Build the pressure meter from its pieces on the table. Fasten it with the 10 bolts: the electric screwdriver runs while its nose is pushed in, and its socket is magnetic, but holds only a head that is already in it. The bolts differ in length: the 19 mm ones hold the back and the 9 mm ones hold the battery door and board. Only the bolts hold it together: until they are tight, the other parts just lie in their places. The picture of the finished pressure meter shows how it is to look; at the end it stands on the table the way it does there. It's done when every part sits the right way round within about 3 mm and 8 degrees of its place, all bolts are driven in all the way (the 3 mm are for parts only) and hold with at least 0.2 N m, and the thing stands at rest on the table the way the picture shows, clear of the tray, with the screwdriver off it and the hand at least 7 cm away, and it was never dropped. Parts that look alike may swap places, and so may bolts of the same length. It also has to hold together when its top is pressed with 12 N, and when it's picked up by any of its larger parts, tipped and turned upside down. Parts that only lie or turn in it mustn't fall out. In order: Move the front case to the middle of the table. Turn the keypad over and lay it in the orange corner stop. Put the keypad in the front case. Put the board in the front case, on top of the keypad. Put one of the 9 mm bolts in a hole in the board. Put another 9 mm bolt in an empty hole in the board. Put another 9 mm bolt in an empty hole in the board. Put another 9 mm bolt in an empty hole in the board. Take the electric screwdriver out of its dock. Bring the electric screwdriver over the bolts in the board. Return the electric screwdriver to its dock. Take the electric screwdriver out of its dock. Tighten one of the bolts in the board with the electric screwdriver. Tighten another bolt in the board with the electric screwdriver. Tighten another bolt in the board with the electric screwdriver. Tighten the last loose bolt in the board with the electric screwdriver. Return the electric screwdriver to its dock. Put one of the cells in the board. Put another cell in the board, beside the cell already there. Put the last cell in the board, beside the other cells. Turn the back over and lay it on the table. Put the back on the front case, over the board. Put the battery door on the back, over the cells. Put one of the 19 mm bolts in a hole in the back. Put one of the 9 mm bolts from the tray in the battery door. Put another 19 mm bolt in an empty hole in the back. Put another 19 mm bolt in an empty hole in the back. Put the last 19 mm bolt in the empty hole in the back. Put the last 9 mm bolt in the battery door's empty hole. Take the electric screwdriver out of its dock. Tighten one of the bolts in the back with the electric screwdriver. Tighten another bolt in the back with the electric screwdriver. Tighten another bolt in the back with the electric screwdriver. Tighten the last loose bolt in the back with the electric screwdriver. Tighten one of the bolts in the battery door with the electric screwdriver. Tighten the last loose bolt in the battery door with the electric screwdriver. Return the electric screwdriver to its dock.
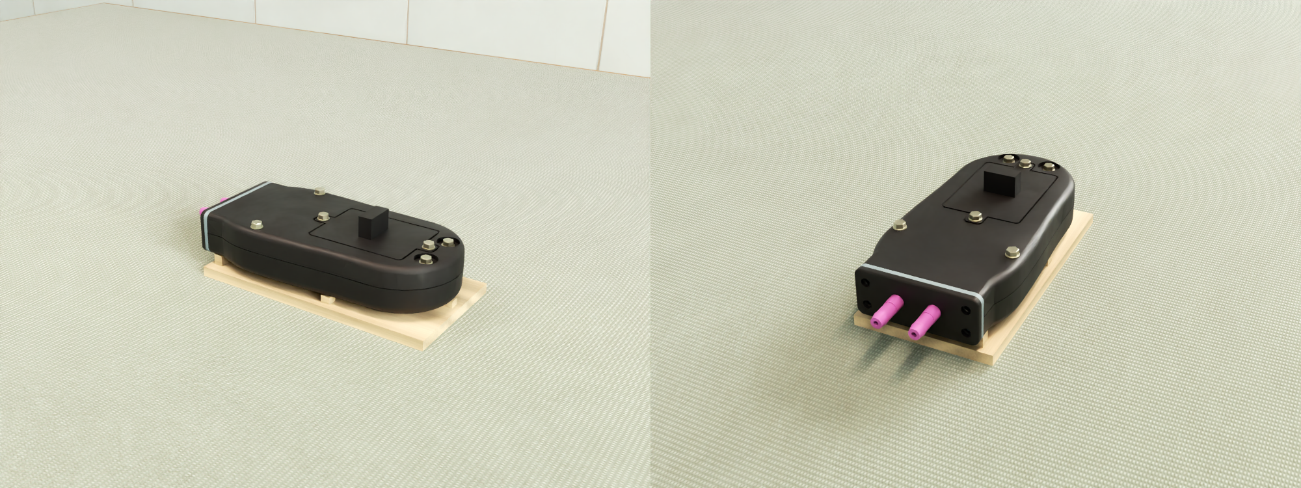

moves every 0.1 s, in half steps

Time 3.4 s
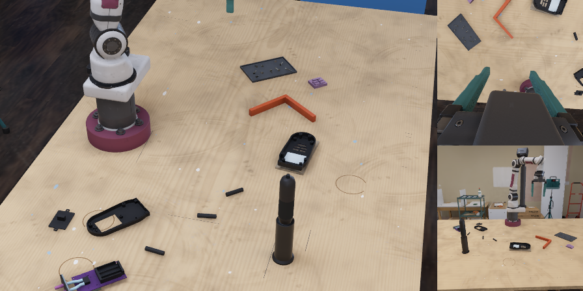C538 R508711669500600499473499404080

hold
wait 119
R507508496500504500500
R522524489500510500500
R540542479500522500500
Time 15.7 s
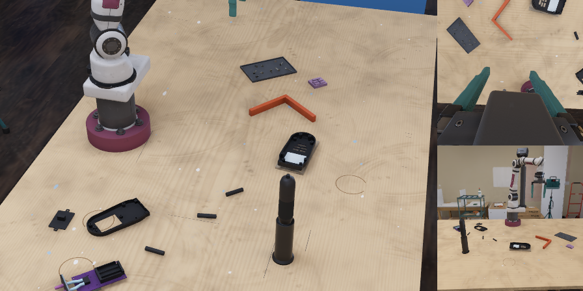C538 R511715668499600500468499405080

R554560471500536500500
R562572462499546498500
R562576458499554498500
R558576457499560498500
